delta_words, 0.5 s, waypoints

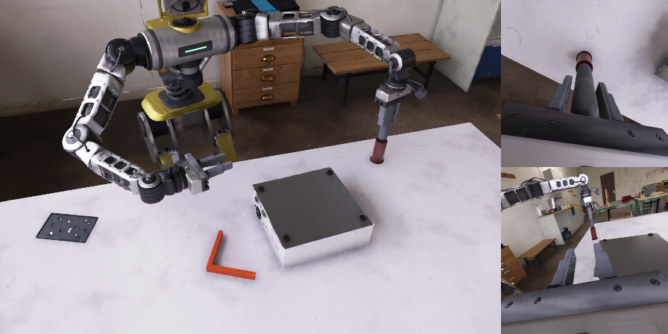R -70 737 886, 86 -1 51, 51 0 -86, 30. L 444 780 1152, 0 100 0, -84 0 -55, 40. Base. Camera 1710, 0 65 76, 100 0 0

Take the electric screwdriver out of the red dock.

R right 0 tipaway 0 L down 10 tipaway 0 B500500500
